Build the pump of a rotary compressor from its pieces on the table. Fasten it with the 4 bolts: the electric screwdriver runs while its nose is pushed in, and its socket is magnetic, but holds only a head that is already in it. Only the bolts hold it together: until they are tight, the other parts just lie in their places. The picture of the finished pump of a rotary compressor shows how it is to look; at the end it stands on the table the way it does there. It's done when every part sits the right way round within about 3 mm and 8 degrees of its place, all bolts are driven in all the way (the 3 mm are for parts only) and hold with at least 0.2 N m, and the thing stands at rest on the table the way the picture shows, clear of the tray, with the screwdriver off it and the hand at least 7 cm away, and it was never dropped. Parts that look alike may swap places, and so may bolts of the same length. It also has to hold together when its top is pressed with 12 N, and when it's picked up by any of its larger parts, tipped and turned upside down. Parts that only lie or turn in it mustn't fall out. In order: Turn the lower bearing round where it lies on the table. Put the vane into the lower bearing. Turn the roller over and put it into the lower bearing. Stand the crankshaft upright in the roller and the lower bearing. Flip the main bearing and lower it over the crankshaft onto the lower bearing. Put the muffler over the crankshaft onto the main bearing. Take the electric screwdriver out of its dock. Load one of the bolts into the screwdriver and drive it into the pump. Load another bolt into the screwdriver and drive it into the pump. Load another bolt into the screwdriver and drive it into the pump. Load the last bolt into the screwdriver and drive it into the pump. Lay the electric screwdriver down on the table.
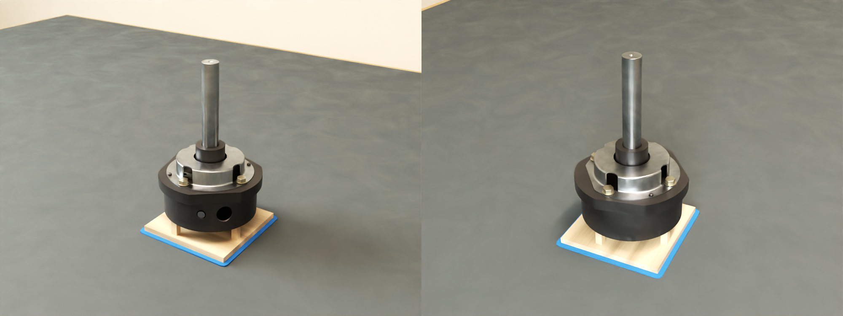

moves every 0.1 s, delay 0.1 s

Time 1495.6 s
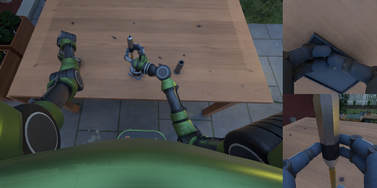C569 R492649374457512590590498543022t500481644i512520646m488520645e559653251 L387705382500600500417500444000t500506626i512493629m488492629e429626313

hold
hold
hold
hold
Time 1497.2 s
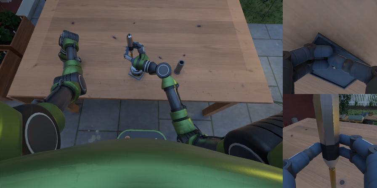C569 R484645375455511589589497546022t500481644i512520646m488520645e550652254 L383701382493600504415496448000t500506627i512496628m488493629e428633305

R487459513502490499500 L549478495514514523500i500499501
R481455509502488500500 L556477492516516526500t500499500
R475456503501488500500 L561476490517517526500i500501500
R471459496499488501500 L563477489517517526500t500498499
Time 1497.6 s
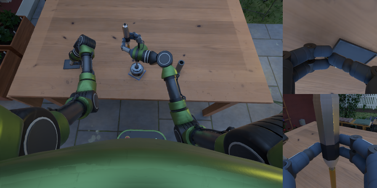C569 R479634379446510584584495554022t500481644i512520646m488520645e547651263 L396695382472594519411482458000t500506628i512495629m488494630e438642292

R470465490498489501500 L564477490516517525500m500502499
R471472487498490502500 L564477490516516524500
R476479487498492501500 L564476490515516524500
R483486489499494501500 L563476491515516523500
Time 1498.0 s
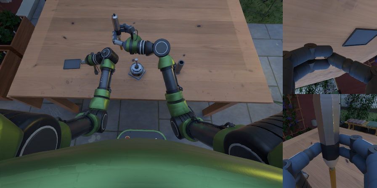C569 R476621378435510575575497566022t500481644i512520646m488520645e551649273 L427686379451574545413460471000t500506628i512495629m488494630e455650272

R489491492 L562476492515517523500
R495495495500498501500 L561475494515517523500
L559475494516517523500
L556474495516517522500
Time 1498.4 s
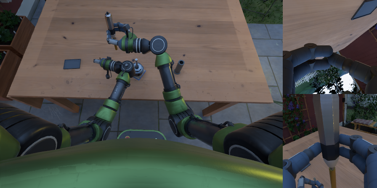C569 R472619375432510572572499569022t500481644i512520646m488520645e550648274 L447677377444551566422442478000t500506628i512495629m488494629e457652265

L550476495515516521500
L543479496513514519500
L534483496511512516500
L524488498508509511500
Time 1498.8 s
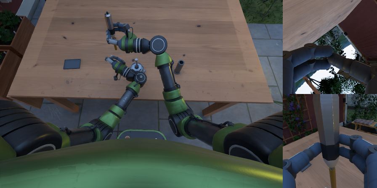C569 R472619375431510572572499569022t500481644i512520646m488520645e550648274 L462670376447528580432429480000t500506628i512495629m488494629e458652263

L514492498505506507500
L507496499
hold
hold
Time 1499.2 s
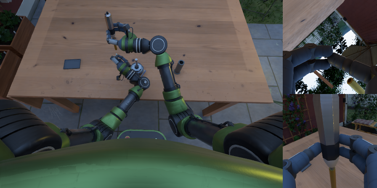C569 R472619375431510572572499569022t500481644i512520646m488520645e550648274 L469667376452516586438424480000t500506628i512495629m488494629e458652262

hold
hold
hold
hold
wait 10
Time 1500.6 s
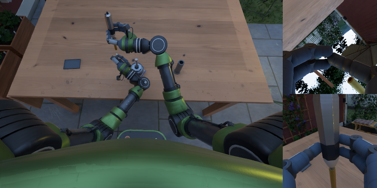C569 R472619375431510572572499569022t500481644i512520646m488520645e550648274 L469667376452516586438424480000t500506628i512495629m488494629e458652262

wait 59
R500499499500499500500 L500499499499501500500
R500499499500497500500 L500499498498502499500
R501499500500492500500 L501498498495503498500
R501499500500488500500 L501496498492505496500
R501499501500485500500 L502494498489507495500
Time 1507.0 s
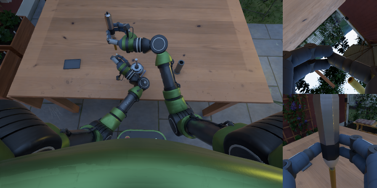C569 R472619376428510568569499573022t500481644i512520646m488520645e550647277 L469666376454520587437424484000t500506628i512495629m488494629e457652260

R501499500500484500500 L502493497487509494500
R502498500501486500500 L503492497486510493500
R502498499501489500500 L503491497485511493500
L503491497486510493500
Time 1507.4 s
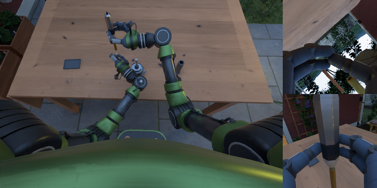C569 R472619376417510555555499583022t500481644i512520646m488520645e550645283 L470665375465537586431428503000t500506628i512495629m488494629e453653254

R501498499500497500500 L503491497487510494500
L503493497490508495500
L502494497493506497500
L502496498
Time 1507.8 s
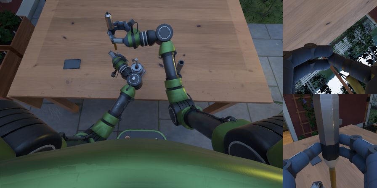C569 R473619376415510552552498586022t500481644i512520646m488520645e550644285 L471663375478551583427435521000t500506628i512495629m488494629e451653251

L501498499498502499500
L501498499
hold
hold
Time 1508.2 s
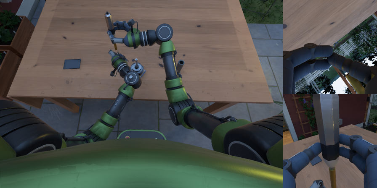C569 R473619376415510552552498586022t500481644i512520646m488520645e550644285 L472662375480553582427436524000t500506628i512495629m488494629e451653251

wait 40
L499497499500499499500
L499494500499499497500
L498491501498499497500
L497491502
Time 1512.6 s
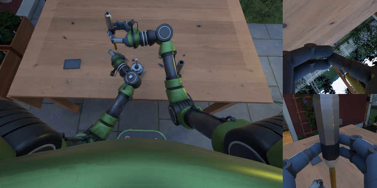C569 R473619376415510552552498586022t500481644i512520646m488520645e550644285 L471661375481554582426437524000t500506628i512495629m488494629e451653252

L497491502
L498493501
L499494500
L500495499
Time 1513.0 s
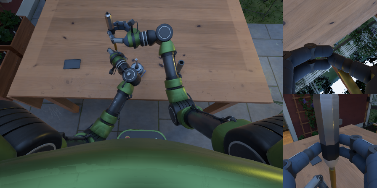C569 R473619376415510552552498586022t500481644i512520646m488520645e550644285 L470659376481556581425439525000t500506628i512495629m488494629e451653252

L500496498
L500496498
L501497498
L501497498
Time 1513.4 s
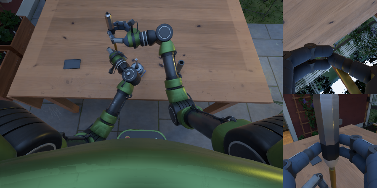C569 R473619376415510552552498586022t500481644i512520646m488520645e550644285 L470658375481556581425439525000t500506628i512495629m488494629e451653252

L501498497
hold
L501499497502500500500
L501499498503500500500
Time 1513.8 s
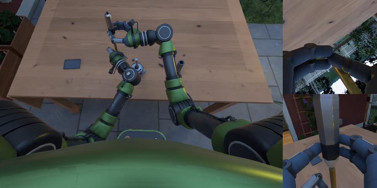C569 R473619376415510552552498586022t500481644i512520646m488520645e550644285 L471657375481555581425439525000t500506628i512495629m488494629e451653252

L500500498506500501500
L500500499509500502500
L499501500511500503500
L500500500511500503500
